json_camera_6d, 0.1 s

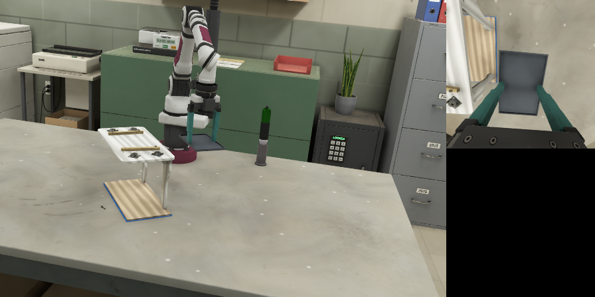R -66 -31 1511, -9 94 32, 90 -5 43, 71. Camera 669, 9 -94 -32
{"arm": {"position": [-0.066, -0.031, 1.511], "rotation": [-0.419, -0.326, 0.848, 0.903, -0.053, 0.426], "gripper": 0.071}}

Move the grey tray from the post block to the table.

{"arm": {"position": [-0.047, -0.008, 1.512], "rotation": [-0.415, -0.328, 0.849, 0.905, -0.057, 0.421], "gripper": 0.080}}
